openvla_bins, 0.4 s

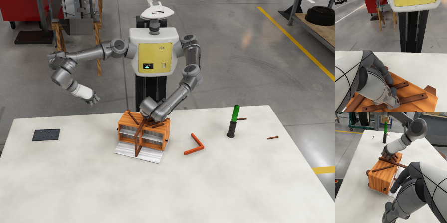R -417 -57 1768, -3 47 88, 96 26 -11, 12, tips 16 31 122, 18 71 124, 7 47 80, -11 43 71. L -79 44 1875, 34 64 69, 60 42 -68, 1, tips 18 -38 122, 19 -64 124, 7 -47 80, -11 -44 71. Base. Camera 1333, 5 -80 -60

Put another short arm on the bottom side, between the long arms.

128 128 128 128 128 128 28 128 128 128 128 128 128 128 128 128 128 128 128 172 103 129 130 91 99 2 128 128 128 128 128 128 128 128 128 128 128 128 128 128 128
